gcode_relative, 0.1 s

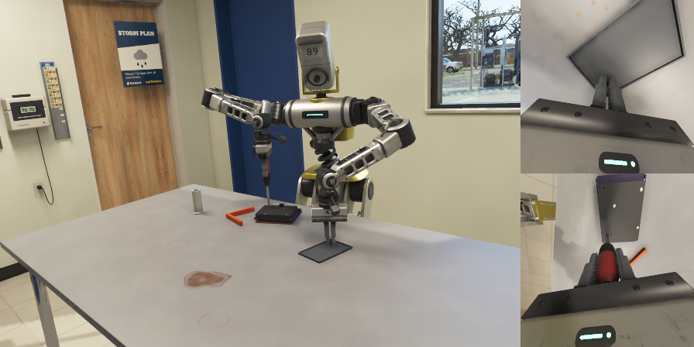R 305 -139 180, 0 1 -100, 93 37 0, 30. L 497 212 16, 0 0 -100, 38 -92 0, 6. Base. Camera 1635 713 549, -81 -54 -23, -53 84 -9

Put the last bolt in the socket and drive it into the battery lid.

T1 G91 G1 X0.0 Y0.2 Z-0.5 A0.0 B0.0 C0.0 S0.0
T2 G91 G1 X3.8 Y1.7 Z-0.1 A0.0 B0.0 C0.0 S0.0
